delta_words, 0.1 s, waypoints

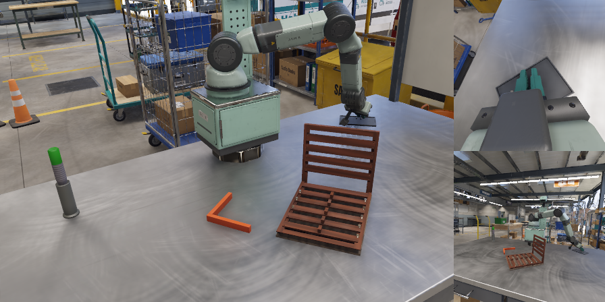R 542 627 1558, 42 62 66, 79 11 -60, 10. Camera 656, -3 44 90, 100 6 0

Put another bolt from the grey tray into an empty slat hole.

R right 1 down 2 tipaway 0
